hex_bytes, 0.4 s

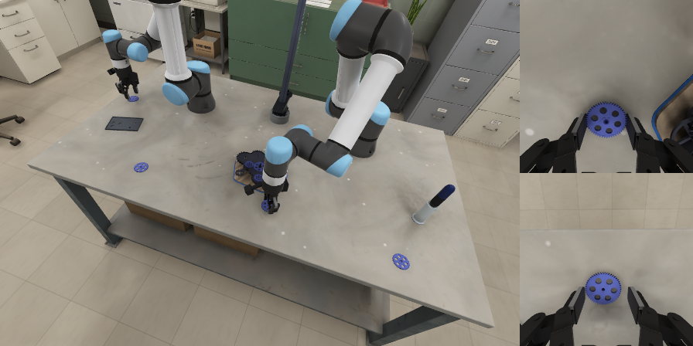R -622 760 1192, 0 100 0, 32 0 95, 60. L 91 771 535, 0 100 0, -22 0 97, 55. Camera 796, 6 75 66, 100 -7 0

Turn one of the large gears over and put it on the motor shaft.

7D77C489E7FA7FC7CC4C17F98058278008008006EC
